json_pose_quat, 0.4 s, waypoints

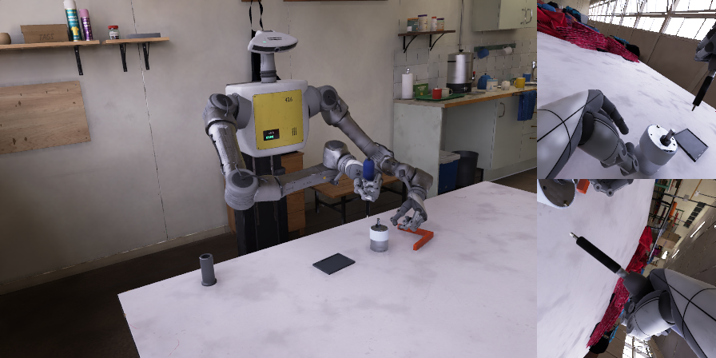R 668 -14 993, 72 -60 -34, 61 79 -9, 0, tips 23 64 115, 22 42 72, 6 42 71, -10 35 69. L 587 181 827, -11 -81 -57, -99 14 0, 6, tips 17 -35 122, 18 -67 123, 7 -47 80, -11 -44 71. Base. Camera 1560 -777 1427, -86 42 -29, 46 88 -7
{"right": {"position": [0.668, -0.014, 0.993], "rotation": [0.530, 0.241, 0.782, -0.221], "gripper": 0.000, "thumb": [0.023, 0.064, 0.115], "index": [0.022, 0.042, 0.072], "middle": [0.006, 0.042, 0.071], "ring": [-0.010, 0.035, 0.069]}, "left": {"position": [0.587, 0.181, 0.827], "rotation": [0.349, 0.583, -0.667, 0.305], "gripper": 0.006, "thumb": [0.017, -0.035, 0.122], "index": [0.018, -0.067, 0.123], "middle": [0.007, -0.047, 0.080], "ring": [-0.011, -0.044, 0.071]}, "base": [0.000, 0.000, 0.000]}

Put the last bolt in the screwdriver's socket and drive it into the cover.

{"right": {"position": [0.631, 0.073, 1.010], "rotation": [0.668, 0.069, 0.731, -0.119], "thumb": [0.024, 0.071, 0.111], "index": [0.022, 0.047, 0.062], "middle": [0.005, 0.049, 0.061], "ring": [-0.011, 0.046, 0.059]}, "left": {"index": [0.018, -0.066, 0.124], "ring": [-0.011, -0.044, 0.070]}}
